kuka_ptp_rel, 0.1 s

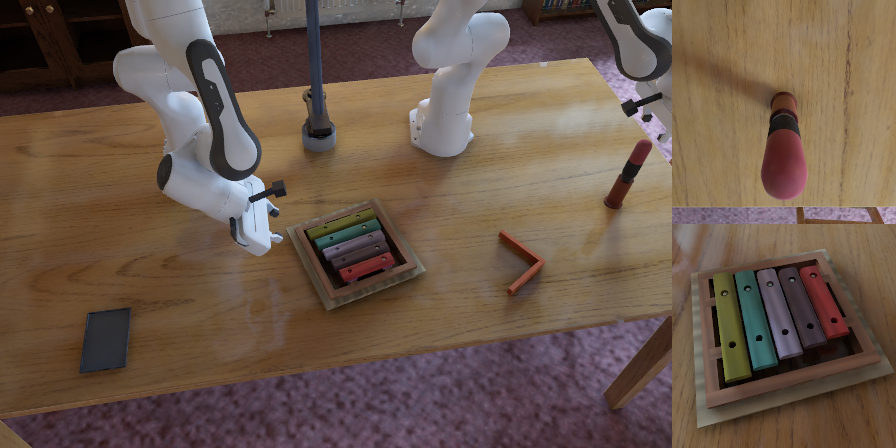R joints -3 -1 21 153 78 44 40, 433 -160 157, 0 71 -71, 100 -1 0, 60. L joints -11 -5 -39 134 -4 50 -138, 374 742 264, 0 0 -100, -100 0 0, 60. Camera 1261 -161 1137, -63 11 -77, 16 99 0

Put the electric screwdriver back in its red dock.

END
